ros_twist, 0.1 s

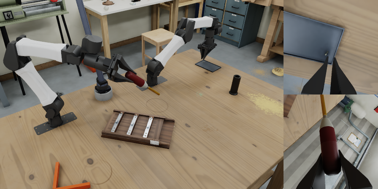R 320 -8 279, 74 62 -27, -36 69 63, 35. L 58 748 35, 1 0 -100, -99 -13 -1, 12. Camera 1027 -464 782, -67 47 -58, 59 81 -2

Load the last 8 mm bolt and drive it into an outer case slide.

right_twist: {linear: {x: 0.000, y: 0.000, z: 0.000}, angular: {x: 0.00, y: 0.00, z: 0.00}}
right_gripper: {position: 0.030}
left_twist: {linear: {x: 0.032, y: 0.002, z: -0.006}, angular: {x: 0.00, y: 0.01, z: -1.15}}
left_gripper: {position: 0.015}
